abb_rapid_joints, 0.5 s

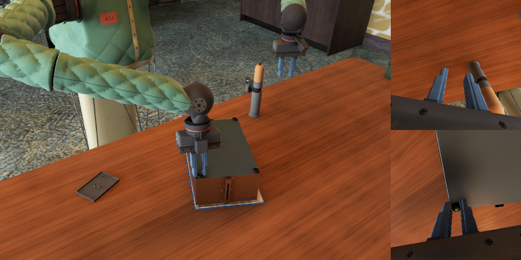R joints 97 32 -109 95 -97 73 -95, 858 -104 135, 17 -7 -98, 35 94 0, 15. L joints 99 72 -100 118 91 -87 15, 657 423 212, 0 0 -100, -50 -87 0, 28. Torso joints 639. Camera 1476 -539 791, -68 46 -57, 56 83 0
T_ROB_R: MoveAbsJ [97.4,31.6,-109.2,94.6,-96.7,73.0,-95.1], vmax, fine, tool0;
T_ROB_R: g_MoveTo 15.3;
T_ROB_L: MoveAbsJ [98.5,72.3,-100.1,117.6,90.9,-86.8,15.0], vmax, fine, tool0;
T_ROB_L: g_MoveTo 28.4;
Set_torso [639.4];

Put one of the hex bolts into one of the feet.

T_ROB_R: MoveAbsJ [97.7,32.9,-108.7,96.0,-97.1,72.5,-93.2], vmax, fine, tool0;
T_ROB_R: g_MoveTo 15.1;
